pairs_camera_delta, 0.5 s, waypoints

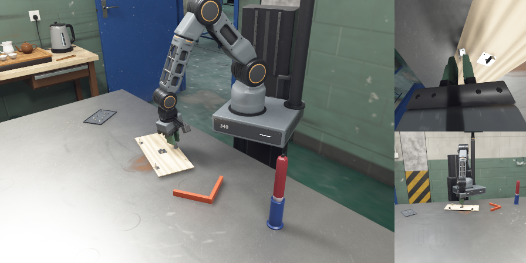R -96 32 1377, 12 81 58, -59 53 -62, 14. Base. Camera 1477, -2 -88 -47

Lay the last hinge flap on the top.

position x=+2 y=+10 z=+5 rotation rx=-0.1 ry=-0.1 rz=+0.0
